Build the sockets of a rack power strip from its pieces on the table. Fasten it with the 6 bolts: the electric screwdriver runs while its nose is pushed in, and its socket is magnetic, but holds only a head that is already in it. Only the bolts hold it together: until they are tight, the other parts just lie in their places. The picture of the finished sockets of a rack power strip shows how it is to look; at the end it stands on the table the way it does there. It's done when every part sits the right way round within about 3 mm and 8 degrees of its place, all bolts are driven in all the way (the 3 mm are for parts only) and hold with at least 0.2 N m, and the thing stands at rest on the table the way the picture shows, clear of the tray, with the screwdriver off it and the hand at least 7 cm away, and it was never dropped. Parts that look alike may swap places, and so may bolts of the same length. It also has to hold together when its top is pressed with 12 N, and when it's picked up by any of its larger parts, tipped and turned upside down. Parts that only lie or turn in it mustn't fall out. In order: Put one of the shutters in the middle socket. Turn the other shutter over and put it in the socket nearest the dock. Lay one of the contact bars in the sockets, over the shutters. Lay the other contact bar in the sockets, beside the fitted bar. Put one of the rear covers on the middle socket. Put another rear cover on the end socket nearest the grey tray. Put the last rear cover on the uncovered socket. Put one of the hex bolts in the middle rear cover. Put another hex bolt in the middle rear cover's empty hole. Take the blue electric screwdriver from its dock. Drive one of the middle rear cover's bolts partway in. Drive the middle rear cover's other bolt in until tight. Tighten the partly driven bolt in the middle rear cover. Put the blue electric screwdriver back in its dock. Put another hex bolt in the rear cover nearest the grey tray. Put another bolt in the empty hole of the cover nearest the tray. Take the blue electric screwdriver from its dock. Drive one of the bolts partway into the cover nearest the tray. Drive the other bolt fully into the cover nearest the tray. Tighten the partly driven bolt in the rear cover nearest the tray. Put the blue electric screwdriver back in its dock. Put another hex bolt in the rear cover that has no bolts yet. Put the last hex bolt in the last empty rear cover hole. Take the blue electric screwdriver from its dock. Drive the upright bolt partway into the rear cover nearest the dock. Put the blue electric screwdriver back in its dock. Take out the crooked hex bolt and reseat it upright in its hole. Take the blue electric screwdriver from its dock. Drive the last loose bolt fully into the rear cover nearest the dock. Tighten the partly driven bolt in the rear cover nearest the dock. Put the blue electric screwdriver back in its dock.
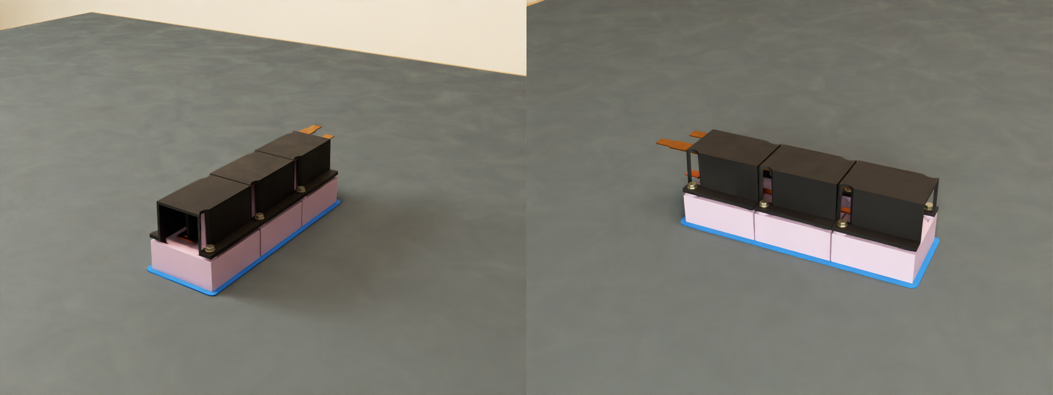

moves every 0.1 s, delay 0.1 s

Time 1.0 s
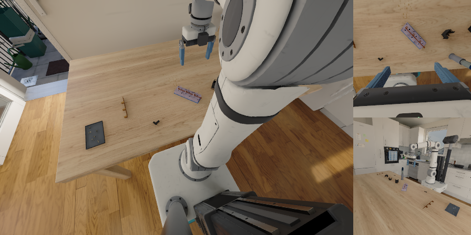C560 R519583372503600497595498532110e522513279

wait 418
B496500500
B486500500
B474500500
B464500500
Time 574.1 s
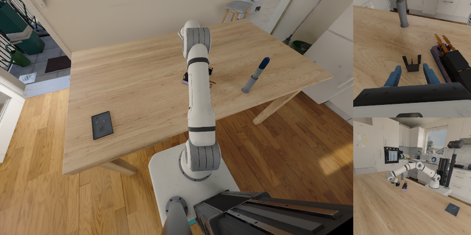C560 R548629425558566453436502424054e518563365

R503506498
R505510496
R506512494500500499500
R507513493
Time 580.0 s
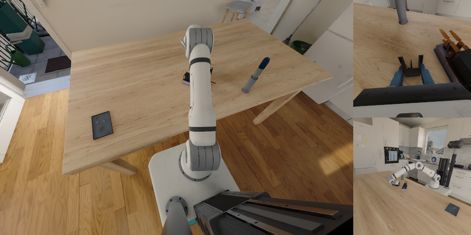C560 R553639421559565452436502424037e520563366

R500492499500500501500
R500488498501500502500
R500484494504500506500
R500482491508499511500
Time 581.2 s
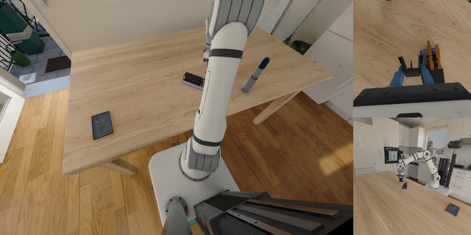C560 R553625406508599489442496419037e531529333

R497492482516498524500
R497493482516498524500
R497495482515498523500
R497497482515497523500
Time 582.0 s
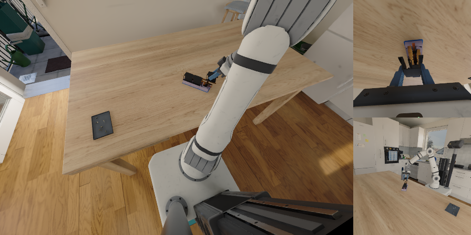C560 R551623391447580529450498413037e541520311

R499507496504499505500
R500506498501500502500
hold
hold
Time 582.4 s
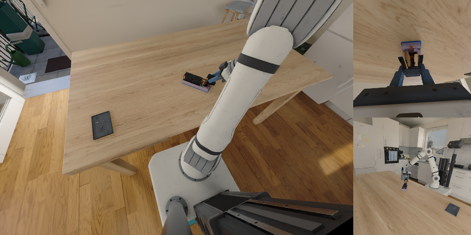C560 R551626389441574532451498413037e544521312

hold
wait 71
R497501501
R490503505500500501500
R483505509500500502500
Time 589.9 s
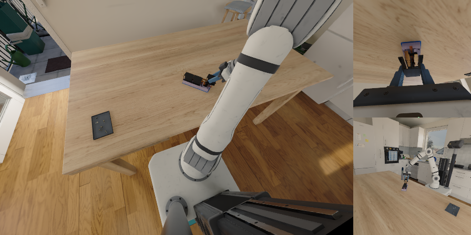C560 R550626389441574532451498413037e544521312

R483505508
hold
R498500500
hold
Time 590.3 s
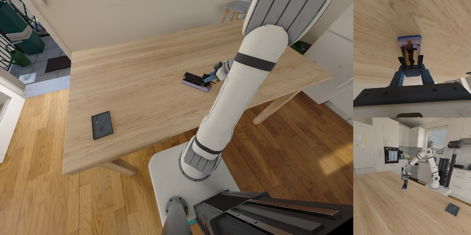C560 R545628392440573531451497413037e543522314

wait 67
R500501500
R500505500e500506500
R500512500e500513500
R499516500e500517500
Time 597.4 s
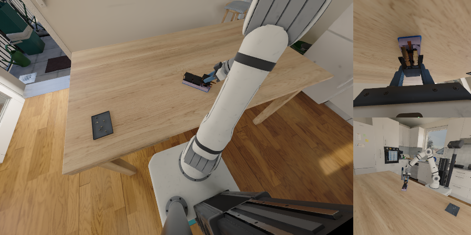C560 R545628392440573532451497413037e543522315

R500513500
R500506500e500507500
hold
hold
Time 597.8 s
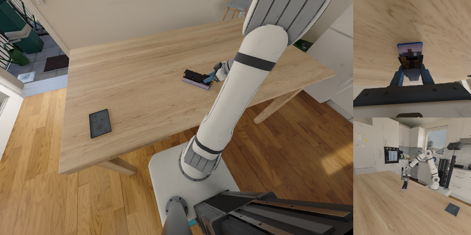C560 R545629392440573532451497413037e543522315

hold
hold
hold
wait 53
R500499500499499499500
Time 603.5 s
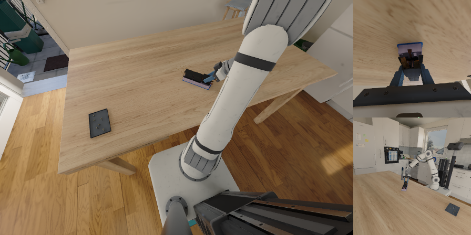C560 R545628392440573532451497413037e543522314

R500499500498499498500
hold
hold
hold
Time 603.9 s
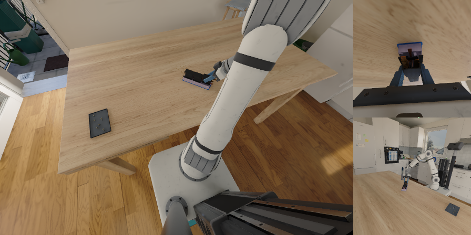C560 R545628392441575530452497412037e542521314

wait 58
R500501500
R500504500
R500507500e500507500
R500505500
hold
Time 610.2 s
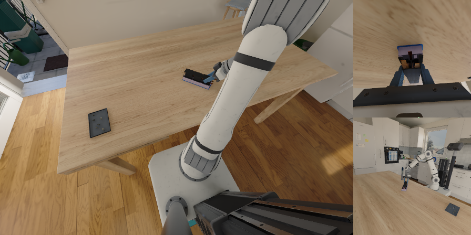C560 R545629392441575530452497412037e543521315

hold
hold
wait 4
R500501500
hold
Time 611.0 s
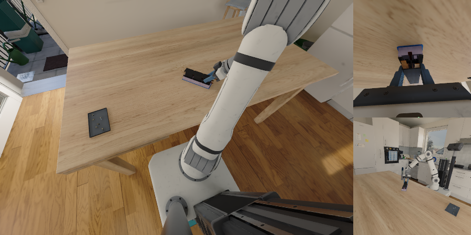C560 R545628392441575530452497412037e543522315

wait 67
R500501500500500500514
R500501500500500500511
hold
hold
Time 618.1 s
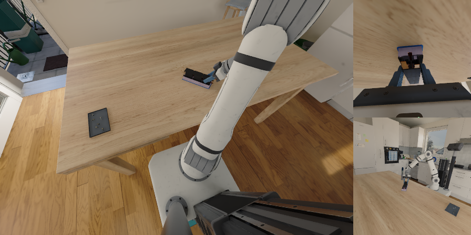C560 R545629392441575530452497412045e543522315

hold
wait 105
R500499500
R500497500
R500493500
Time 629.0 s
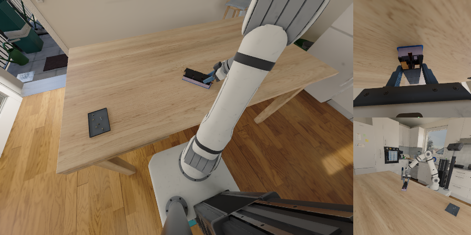C560 R545629392441575530452497412048e543522315

R500488500
R499483500
R497478499501498500500
R492477497502496499495
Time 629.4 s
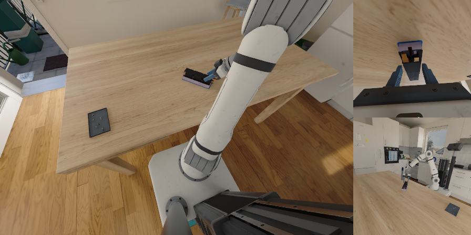C560 R545624392441575530452497412048e541520312

R484480494505492499500
R475485491508487498495
R467492490511482497495
R460497489513479496495
